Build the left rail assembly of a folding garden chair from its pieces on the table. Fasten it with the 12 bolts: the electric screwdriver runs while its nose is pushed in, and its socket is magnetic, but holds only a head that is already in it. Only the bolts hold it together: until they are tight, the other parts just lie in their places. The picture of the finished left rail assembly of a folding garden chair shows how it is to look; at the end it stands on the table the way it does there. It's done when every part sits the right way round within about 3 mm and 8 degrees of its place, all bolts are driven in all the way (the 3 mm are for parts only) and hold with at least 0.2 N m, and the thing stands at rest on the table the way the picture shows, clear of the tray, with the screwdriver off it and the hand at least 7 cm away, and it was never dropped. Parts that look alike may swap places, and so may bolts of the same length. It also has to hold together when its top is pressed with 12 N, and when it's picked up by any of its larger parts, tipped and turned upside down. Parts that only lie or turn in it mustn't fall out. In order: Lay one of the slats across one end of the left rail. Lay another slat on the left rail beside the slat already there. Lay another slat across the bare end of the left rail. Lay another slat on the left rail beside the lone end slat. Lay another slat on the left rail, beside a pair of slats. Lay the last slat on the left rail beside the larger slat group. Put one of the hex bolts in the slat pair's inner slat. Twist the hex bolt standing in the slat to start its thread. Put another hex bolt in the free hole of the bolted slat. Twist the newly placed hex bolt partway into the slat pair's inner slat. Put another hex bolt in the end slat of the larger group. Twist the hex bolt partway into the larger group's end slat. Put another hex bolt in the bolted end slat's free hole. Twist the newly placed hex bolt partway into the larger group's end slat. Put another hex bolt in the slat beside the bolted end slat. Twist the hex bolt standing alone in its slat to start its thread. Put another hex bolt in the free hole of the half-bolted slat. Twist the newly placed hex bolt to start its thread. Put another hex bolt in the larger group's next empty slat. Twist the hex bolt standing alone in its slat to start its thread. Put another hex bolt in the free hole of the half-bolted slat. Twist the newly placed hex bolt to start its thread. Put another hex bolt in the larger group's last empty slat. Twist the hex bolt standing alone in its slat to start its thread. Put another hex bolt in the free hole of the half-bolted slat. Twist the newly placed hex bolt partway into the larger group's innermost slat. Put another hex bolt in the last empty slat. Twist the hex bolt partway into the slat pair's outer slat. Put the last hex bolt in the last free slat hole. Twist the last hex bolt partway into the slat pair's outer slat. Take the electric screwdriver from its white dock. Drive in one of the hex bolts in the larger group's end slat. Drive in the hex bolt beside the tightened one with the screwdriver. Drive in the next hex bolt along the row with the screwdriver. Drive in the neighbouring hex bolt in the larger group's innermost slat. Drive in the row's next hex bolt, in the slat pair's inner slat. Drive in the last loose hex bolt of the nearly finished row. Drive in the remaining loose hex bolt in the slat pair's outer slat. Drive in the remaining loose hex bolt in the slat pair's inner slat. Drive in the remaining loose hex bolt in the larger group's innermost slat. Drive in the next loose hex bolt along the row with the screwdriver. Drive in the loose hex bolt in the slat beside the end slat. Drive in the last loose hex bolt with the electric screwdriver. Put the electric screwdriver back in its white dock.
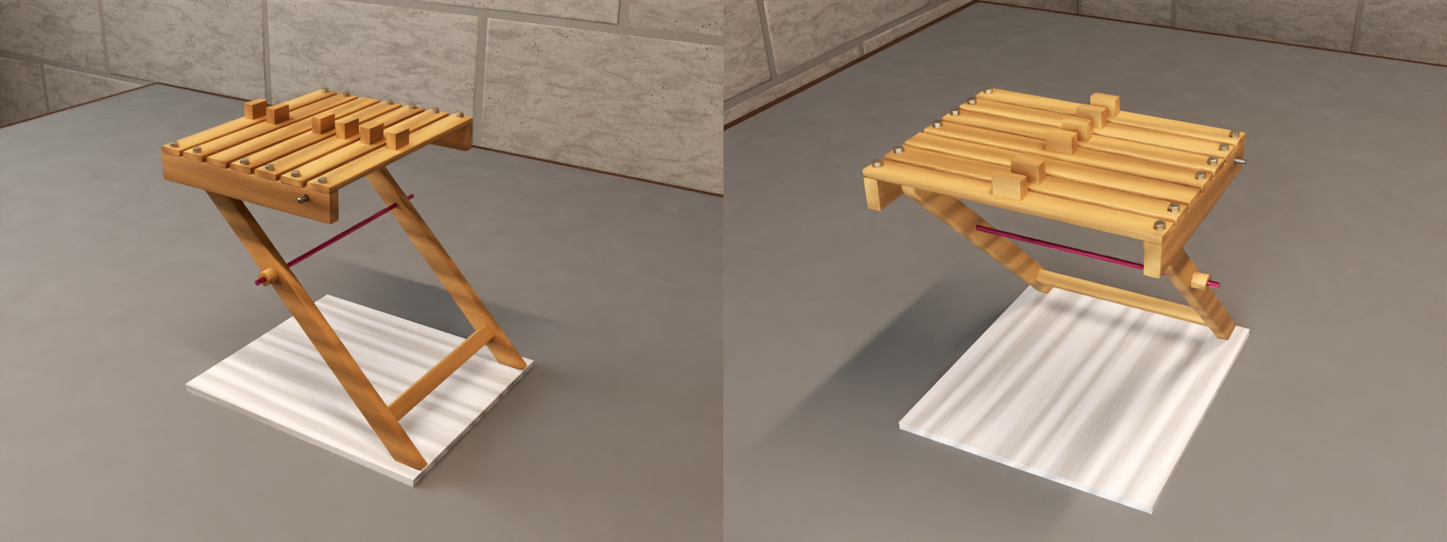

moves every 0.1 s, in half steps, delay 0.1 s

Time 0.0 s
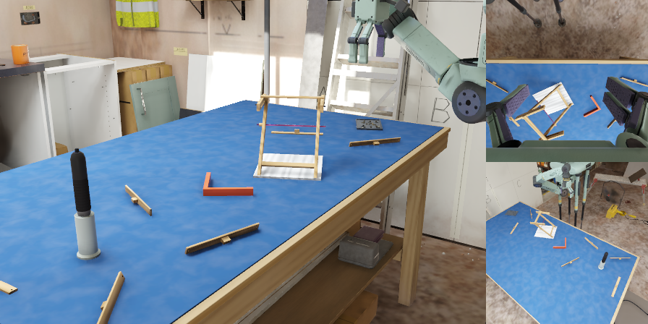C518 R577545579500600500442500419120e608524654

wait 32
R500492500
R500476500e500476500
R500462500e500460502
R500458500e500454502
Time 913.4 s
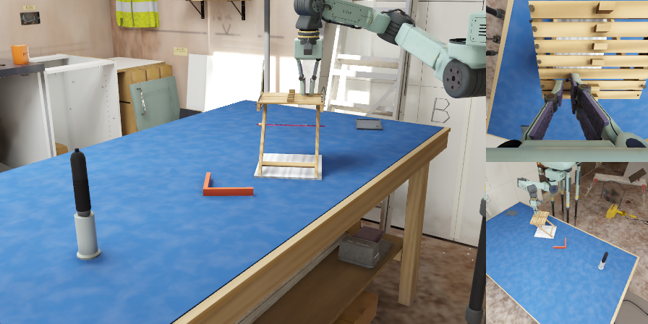C518 R549577656500600501401500514012e624536700

R500504500
hold
hold
hold
hold
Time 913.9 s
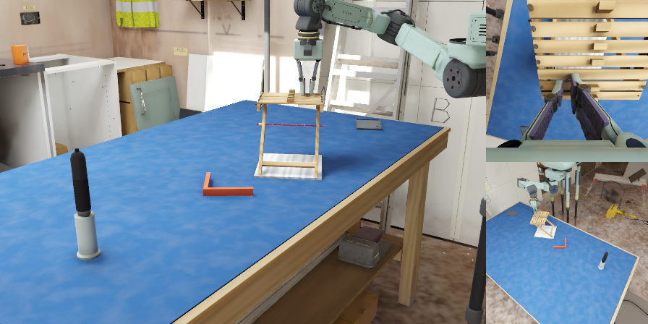C518 R549577656500600501401500514012e624536701

hold
hold
hold
hold
hold
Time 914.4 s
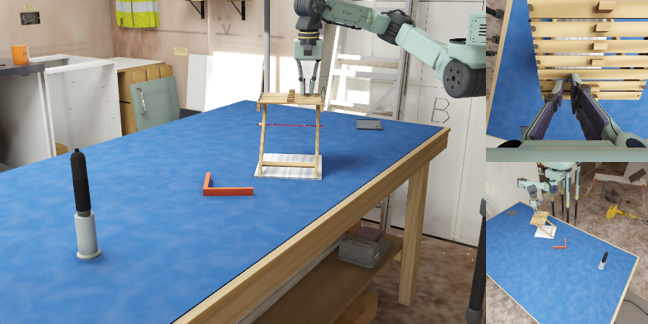C518 R549577656500600501401500514012e624536701

R500504500502500500488
hold
hold
hold
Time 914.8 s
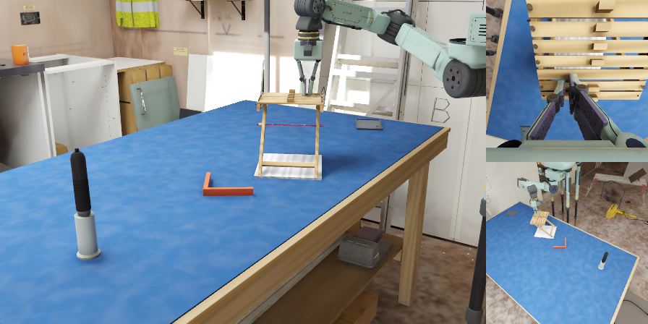C518 R548577656500600501401499514006e624536700

hold
hold
hold
hold
hold
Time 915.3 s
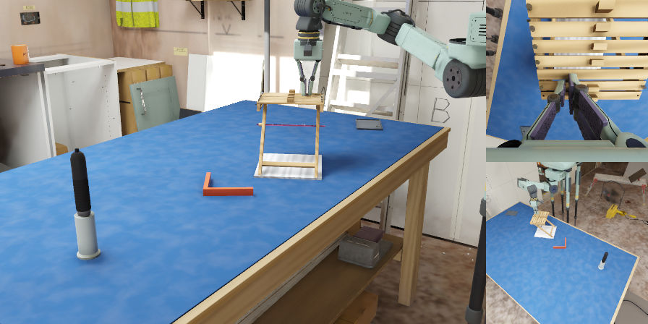C518 R548577656500600501401499514005e624536701

hold
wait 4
R502502500
R502496500
R502490500
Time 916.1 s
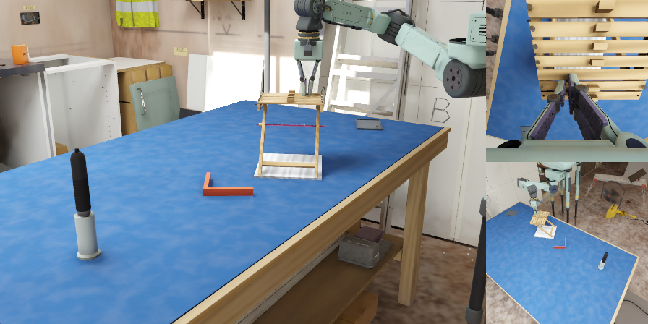C518 R549577656500600501401500514005e624536701

R500486500
R500486500
R500488500
R500488500500498500500
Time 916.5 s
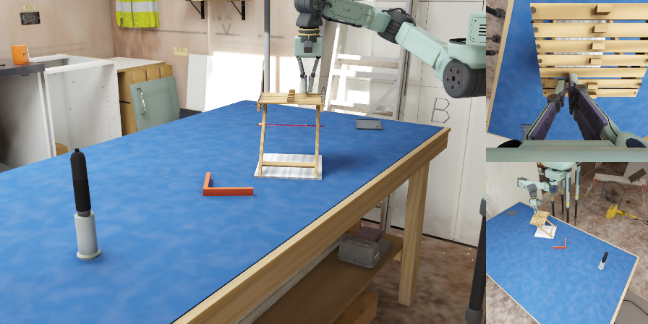C518 R549574656500600502401500514005e624534700

R504488502500494500500
R510488506500490498500
R518490512500482498500
R522494516500474500500
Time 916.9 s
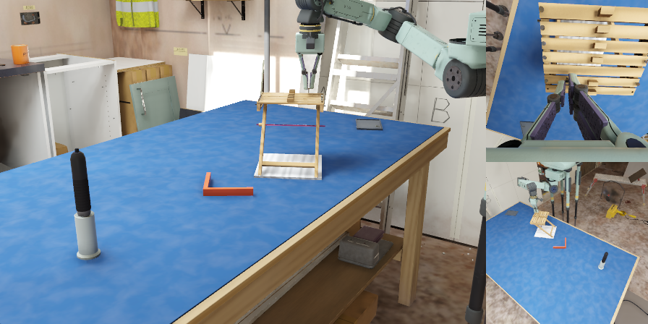C518 R551571657500600501400500506005e625534700

R526498518500470500500
R528500518500468498500
R528500518502468498500
R524502516502472500500
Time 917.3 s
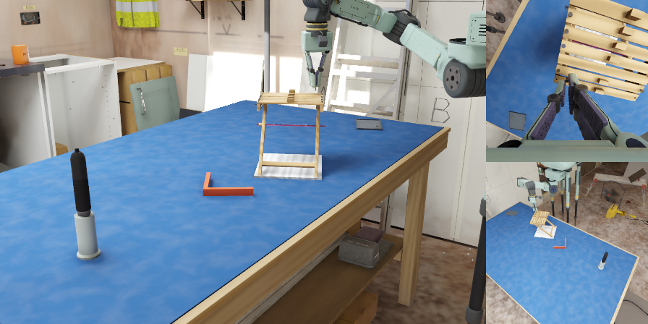C518 R556571661500600502401501483005e631537703

R518502512500478500500
R514500508500484498500
R508500504500492498500
hold
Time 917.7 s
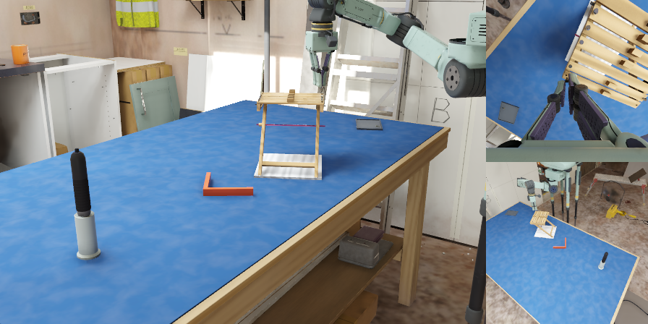C518 R559571662500600502404501472005e633539704

hold
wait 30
R500502500
R500504498500500502500
R500508498
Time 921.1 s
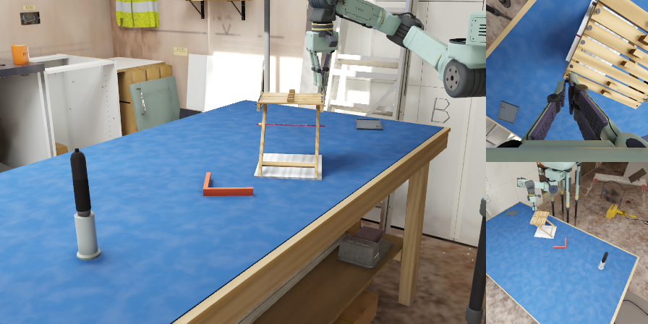C518 R559572662500600502404501472005e633539705

R500508498500500504500
R500508498
R502506498
R500506500
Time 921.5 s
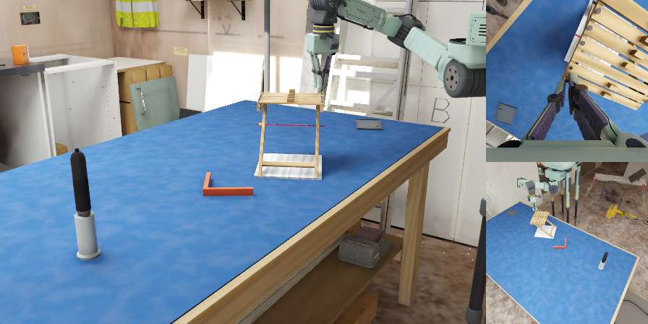C518 R560573662498600502404499472005e634540705

R500504500
R500504500
R500504500
R500506500
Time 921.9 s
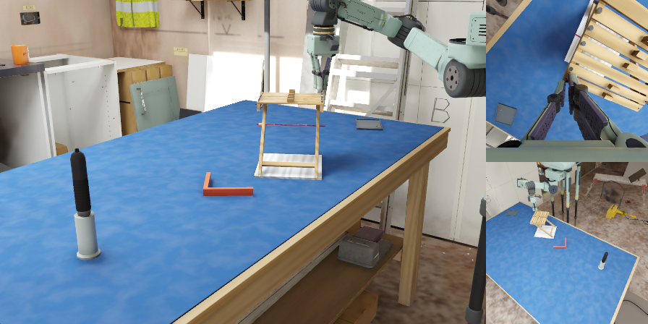C518 R560574662498600502404499472005e634540705

R500506500
hold
R500504502
hold
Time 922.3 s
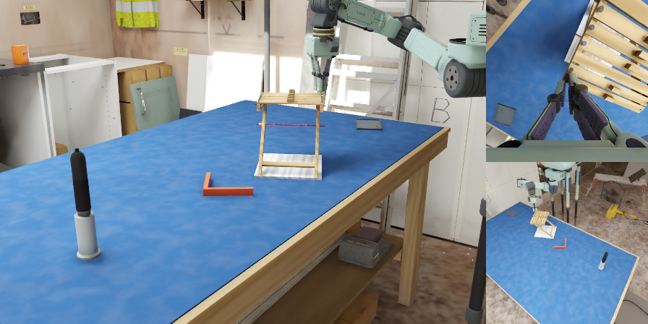C518 R560575662498600502404499472005e634541705

R502504500
hold
R500502500
hold
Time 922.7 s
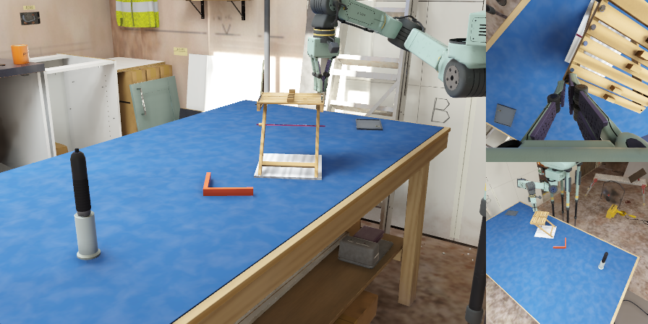C518 R560576662498600502404499472005e635541706

hold
Re504490498
hold
hold
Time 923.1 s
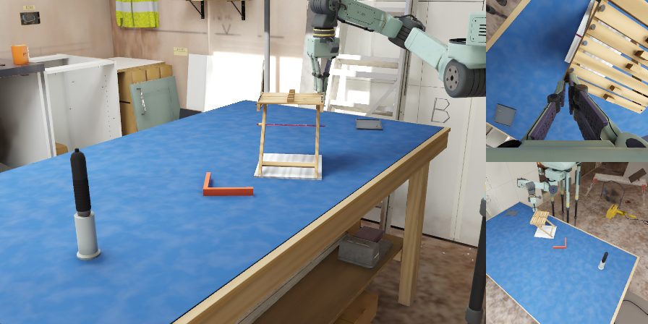C518 R560576662498600502404499472005e635540705

hold
hold
R498502502
hold
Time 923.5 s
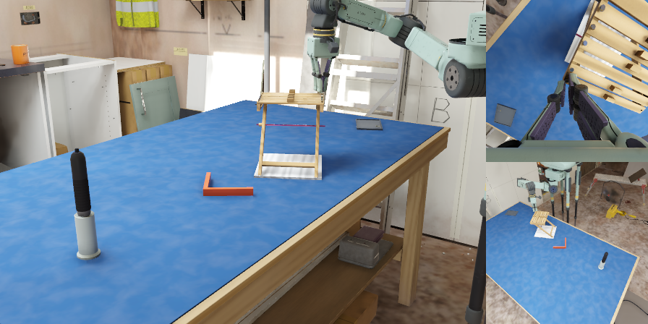C518 R560576662498600502404499472005e635540705

R500502502
R504504500
hold
R502502498
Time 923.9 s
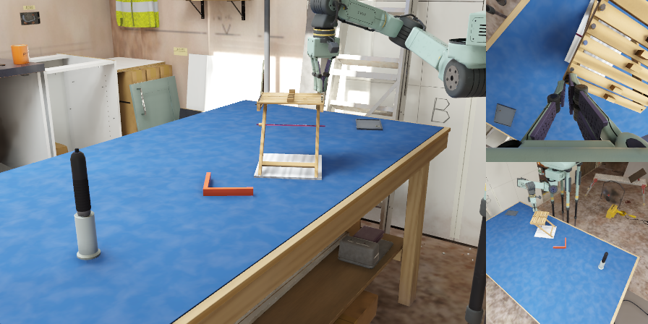C518 R560576662498600502404499472005e635540705

R500502496
R498502496
R496502498
R496504500
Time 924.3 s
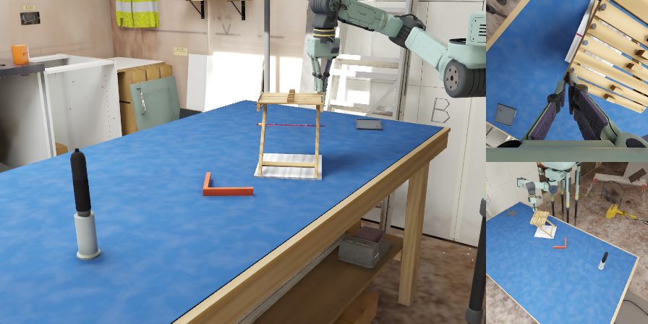C518 R560576662498600503404499472005e635540705

R496504502
R498502502
R500502502
R502504502
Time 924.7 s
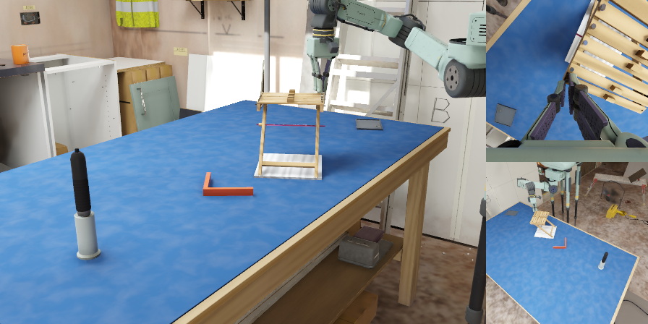C518 R560576662499600502404499472005e635540705

R504504500
R502502498
R498502498
R498504500500518498500
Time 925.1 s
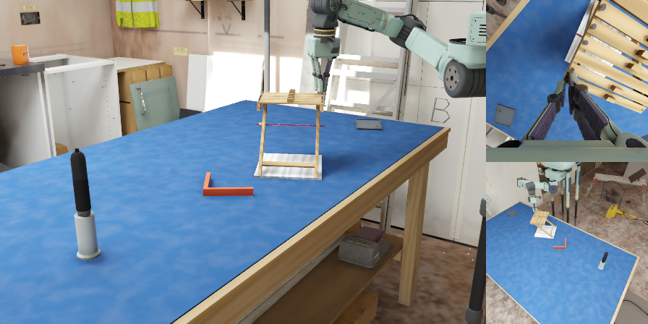C518 R560576662498600502404499472005e635540705

R502504500500542500500
R502502500500558500500
R504502500500562500500
R502504498500564500500
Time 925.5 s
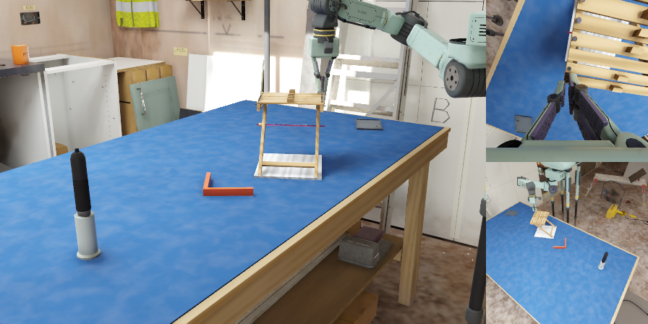C518 R561576662500600503400499507005e637536705

R502504498500564500500
R502504498500562500500
R502504496500562500500
R502504496500562500500
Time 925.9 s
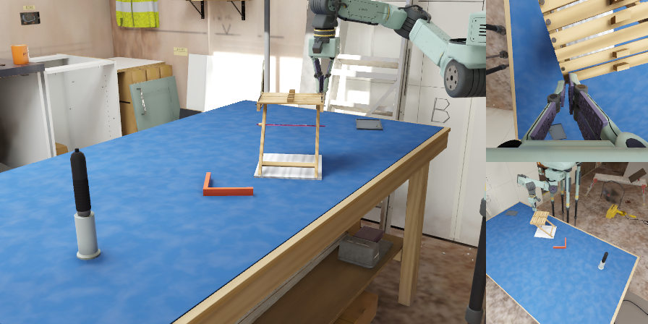C518 R561576662501600503414499551005e638531703

R502504496500562500500
R502504496500564502500
R502502496500564502500
R500504494498564500500
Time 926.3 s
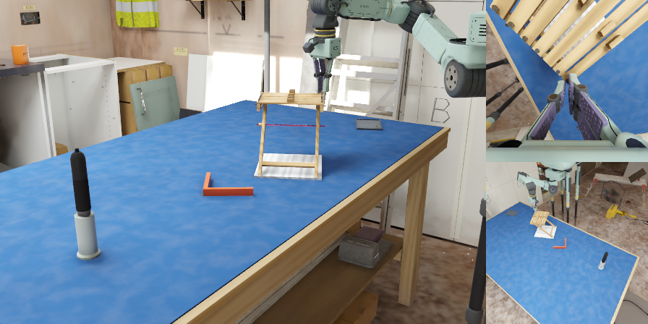C518 R562576661502600503445499584005e641525701

R500504494498562500500
R500504494500562500500
R498504494500562500500
R498504494500564500500
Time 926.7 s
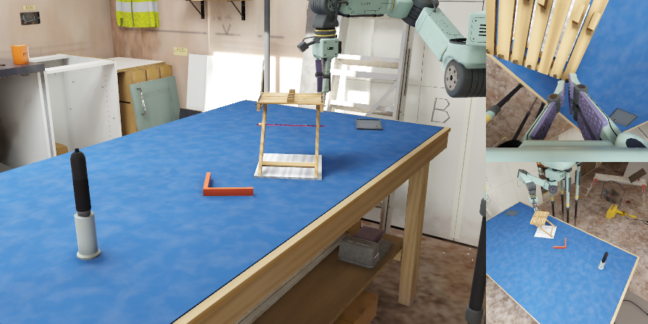C518 R562576661503600502481499598005e642521699

R498504496500564500500
R498504496500562500500
R496504496500560500500
R496504496500544502500
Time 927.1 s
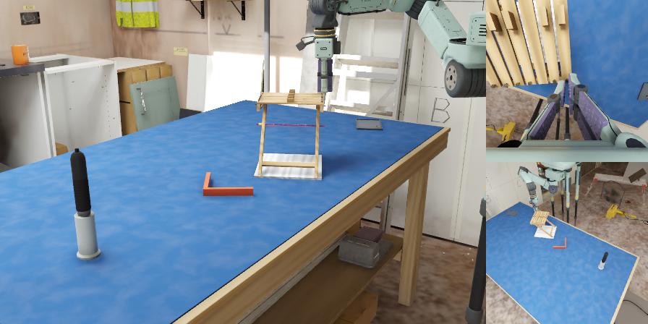C518 R562576660504600501527499596005e643515696

hold
hold
R498504500498500500500
hold
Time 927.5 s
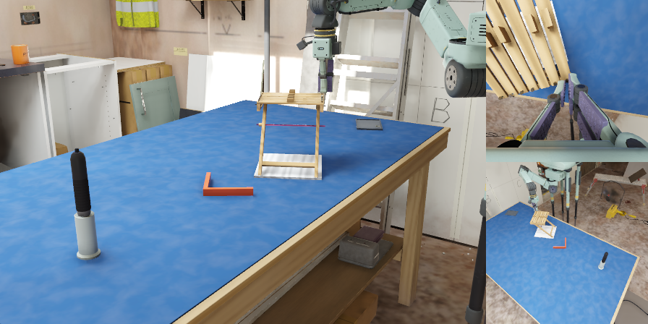C518 R562576660503600500540499591005e643513694

hold
Re500494496
hold
R498504500500500500514
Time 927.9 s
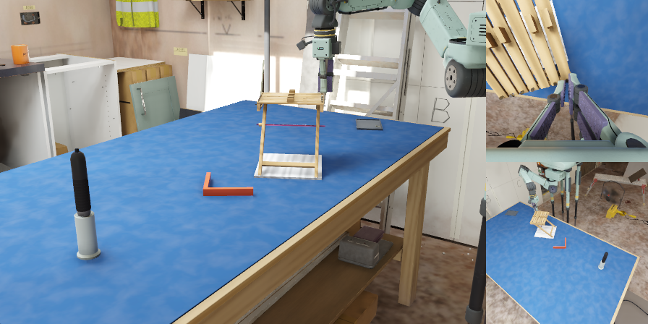C518 R562576660503600500541499591005e644512694

R498504500500500500506
hold
hold
hold
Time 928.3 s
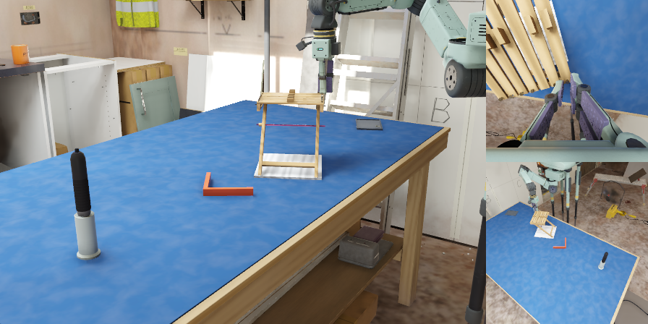C518 R562576660504600500541499591012e643512694

R500500500500490500500
R502498500500476502500
R502498502500460502500
R500498504500446500500
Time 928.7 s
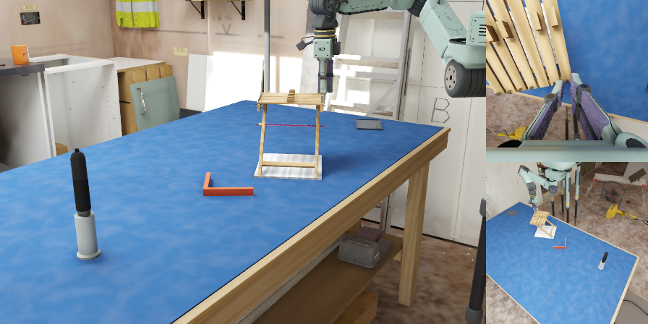C518 R562576660503600500525499597012e644514695

R500500504500438498500
R498500504500438500500
R500500504500438500500
R500500504500438500500
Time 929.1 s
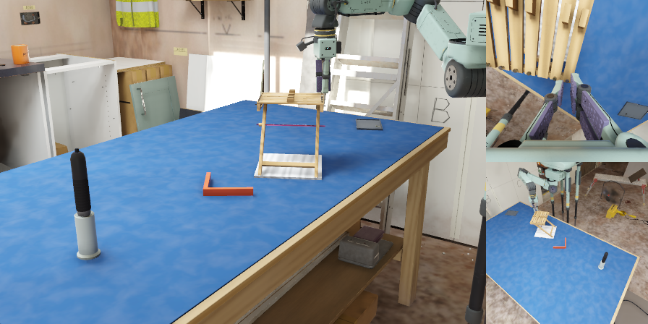C518 R562576661503600501480499598012e642520699

R498500502500438500500
R498502504500438500500
R498500504500438500500
R498500504500438500500
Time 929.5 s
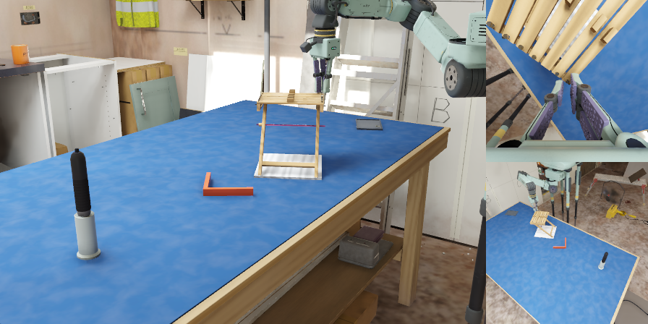C518 R562576661502600502443499582012e641525701

R496500502500436500500
R496500502502436500500
R496500500500438500500
R498502500500438500500
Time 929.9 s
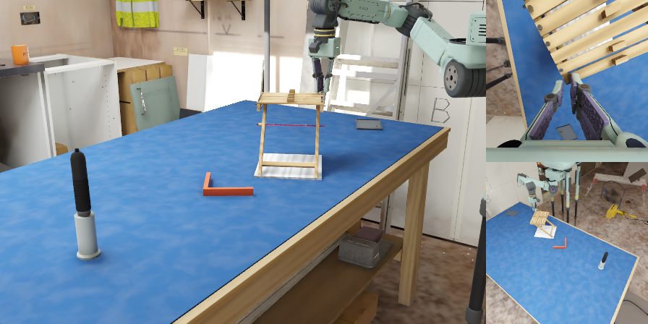C518 R561576662500600503412499548012e639530703

R496502500500438500500
R496500500500438500500
R496500500500438500500
R498500500500438500500
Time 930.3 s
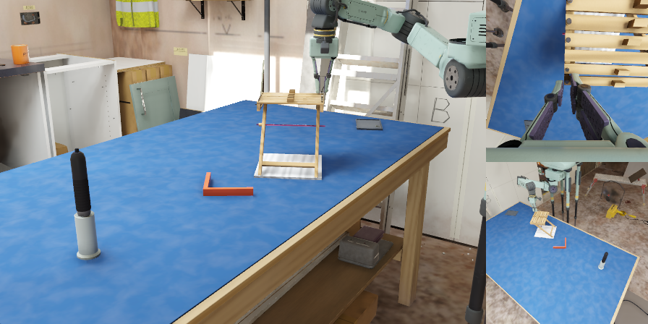C518 R560576662499600502400499499012e636537705

R498500500500450500500
R498500500500466500488
R500500500502484500500
hold
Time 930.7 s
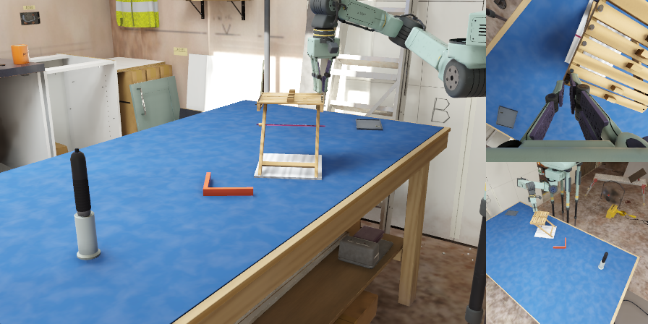C518 R560576662498600502404499472006e635540705

hold
R500502500
R500504500
hold
hold
